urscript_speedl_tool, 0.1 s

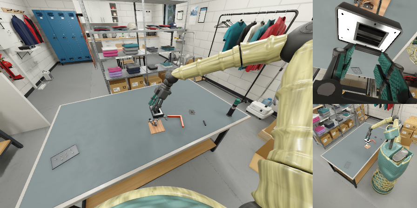R -20 457 560, -49 86 -17, 31 -1 -95, 53. Base. Head -9 38. Camera 711, 0 62 79, 100 0 0

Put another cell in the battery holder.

speedl(in_tool([0.007, -0.002, 0.018, 0.05, -0.01, 0.00]), a=5)
rq_move(147)
set_base([0.000, 0.000, 0.00])
set_head([0.00, 0.00])
